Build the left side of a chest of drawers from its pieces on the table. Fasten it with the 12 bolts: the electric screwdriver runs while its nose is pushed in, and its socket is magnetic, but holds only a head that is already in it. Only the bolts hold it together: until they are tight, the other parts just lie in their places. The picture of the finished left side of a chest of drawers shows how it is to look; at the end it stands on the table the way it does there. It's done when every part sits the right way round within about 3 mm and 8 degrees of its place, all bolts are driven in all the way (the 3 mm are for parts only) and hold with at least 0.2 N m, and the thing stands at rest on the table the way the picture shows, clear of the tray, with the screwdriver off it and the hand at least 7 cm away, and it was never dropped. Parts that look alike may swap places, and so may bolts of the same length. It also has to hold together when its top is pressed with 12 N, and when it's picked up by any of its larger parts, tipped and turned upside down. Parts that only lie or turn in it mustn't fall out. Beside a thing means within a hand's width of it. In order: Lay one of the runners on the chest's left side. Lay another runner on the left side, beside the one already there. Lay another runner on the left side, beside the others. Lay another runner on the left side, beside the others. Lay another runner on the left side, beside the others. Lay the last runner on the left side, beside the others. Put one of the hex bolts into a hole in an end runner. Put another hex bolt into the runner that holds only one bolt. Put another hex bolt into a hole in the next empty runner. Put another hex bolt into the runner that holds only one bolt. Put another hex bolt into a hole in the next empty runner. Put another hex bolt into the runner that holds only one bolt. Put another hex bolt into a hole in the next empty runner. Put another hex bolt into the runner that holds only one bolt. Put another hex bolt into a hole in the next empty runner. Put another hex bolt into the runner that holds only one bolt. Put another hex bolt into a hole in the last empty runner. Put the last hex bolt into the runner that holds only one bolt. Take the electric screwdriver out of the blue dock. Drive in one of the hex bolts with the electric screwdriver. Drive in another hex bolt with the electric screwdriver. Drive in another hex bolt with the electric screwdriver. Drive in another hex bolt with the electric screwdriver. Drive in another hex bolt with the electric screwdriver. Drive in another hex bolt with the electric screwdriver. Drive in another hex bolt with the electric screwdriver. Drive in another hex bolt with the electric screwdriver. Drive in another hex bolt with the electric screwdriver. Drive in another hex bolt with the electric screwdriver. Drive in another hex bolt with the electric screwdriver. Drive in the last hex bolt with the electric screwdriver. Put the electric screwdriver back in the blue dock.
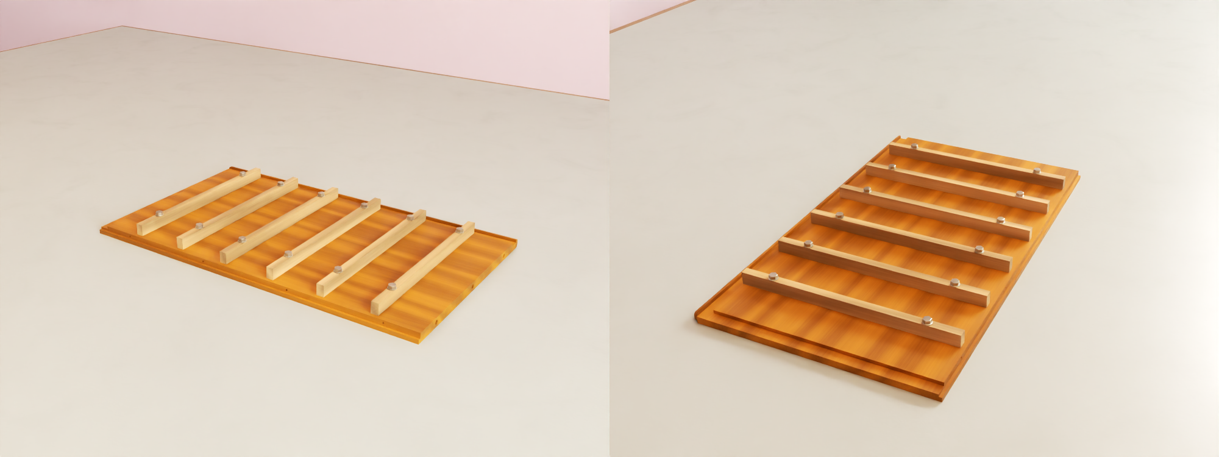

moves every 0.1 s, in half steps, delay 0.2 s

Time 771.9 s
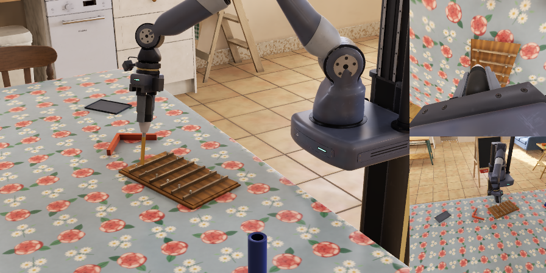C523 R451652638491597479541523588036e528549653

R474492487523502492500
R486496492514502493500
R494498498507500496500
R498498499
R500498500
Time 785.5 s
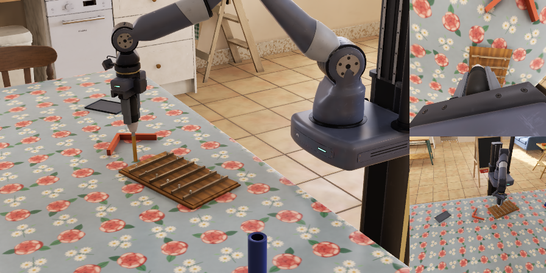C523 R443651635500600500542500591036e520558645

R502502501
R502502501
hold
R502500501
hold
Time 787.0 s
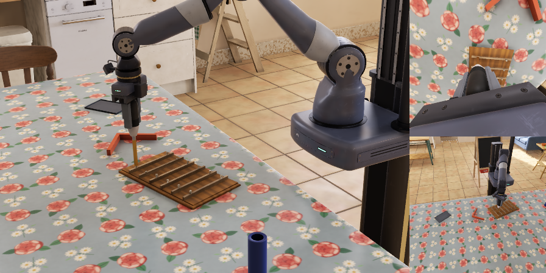C523 R443654635500600500542500591036e519559645

hold
hold
hold
hold
hold
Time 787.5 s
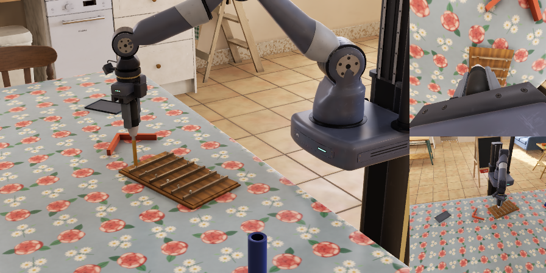C523 R443654635500600500542500591036e519559645

hold
R502502501
R502506501
R502508501
R502508501
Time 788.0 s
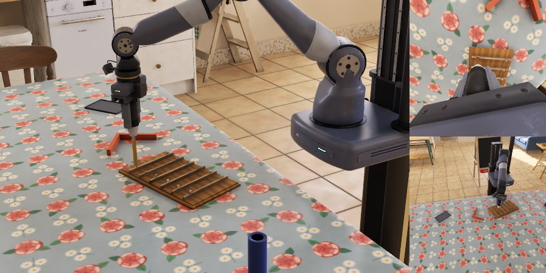C523 R443654635500600500542500591036e519559645

R502508501
R502510501
hold
R501508502
R501510502
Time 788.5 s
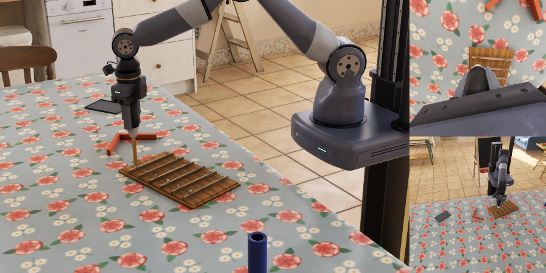C523 R443655635500600500542500591036e519560645

hold
R502510501
hold
R502510501
hold
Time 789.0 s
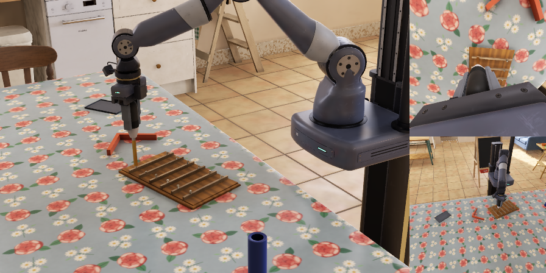C523 R443655635500600500542500591036e519560645

R502510501
hold
hold
hold
hold
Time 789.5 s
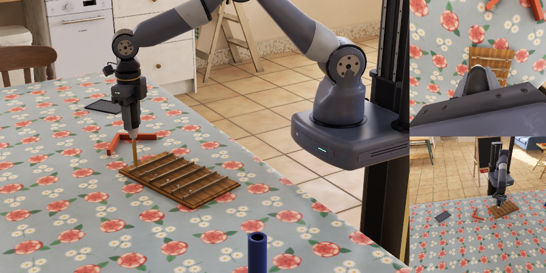C523 R443655635500600500542500591036e519560645

hold
R502510501
R502514501
R502520501
R502524501
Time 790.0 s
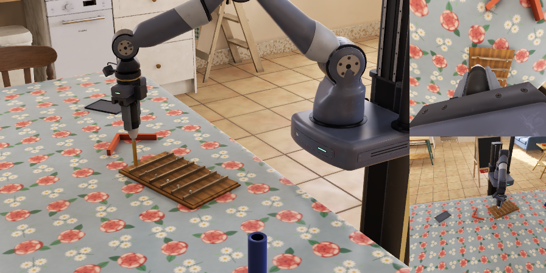C523 R443655635500600500542500591036e519560645

R502528501
R502530501
hold
R502532501
hold
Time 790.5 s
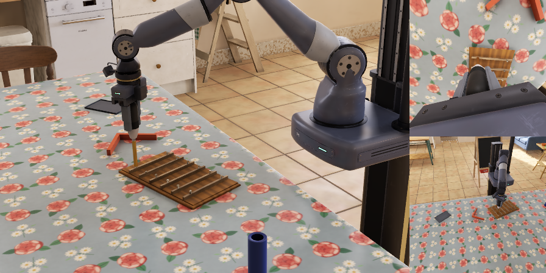C523 R443656635500600500542500591036e518560645

hold
hold
hold
hold
R501532502
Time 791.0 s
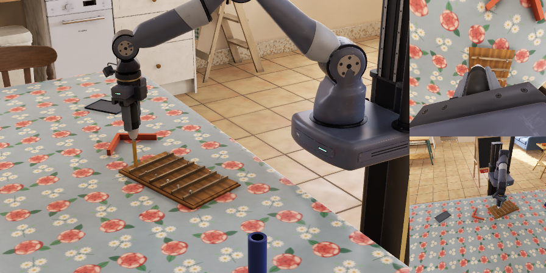C523 R443656635500600500542500591036e518560645

hold
hold
R502532501
hold
hold
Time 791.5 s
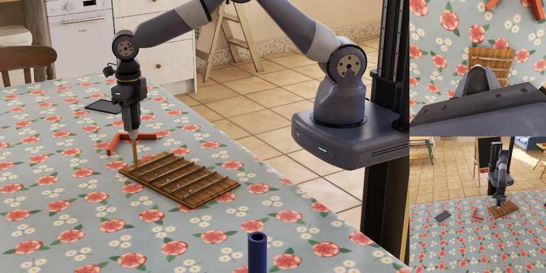C523 R443656635500600500542500591036e518560645

R502532501
hold
hold
R502532501
hold
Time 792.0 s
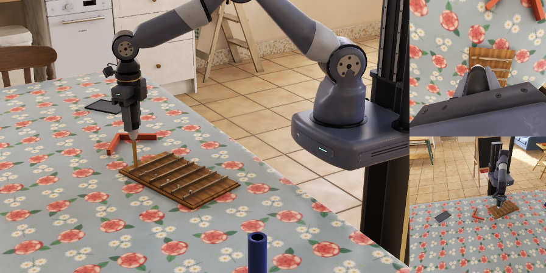C523 R443656635500600500542500591036e518560645

hold
R502534501
hold
R502532501
hold
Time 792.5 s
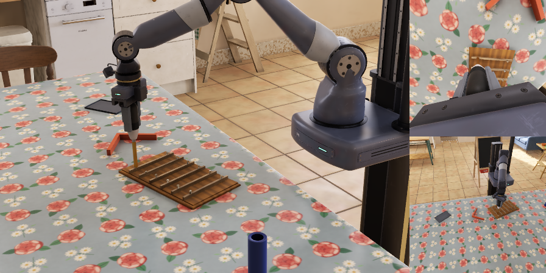C523 R443656635500600500542500591036e518560645

hold
R502532501
hold
hold
R501534502
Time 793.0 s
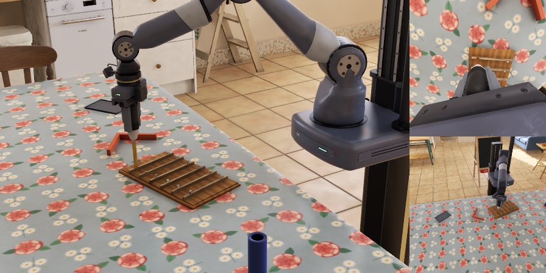C523 R443656635500600500542500591036e518561645

hold
R502532501
R502532501
hold
hold
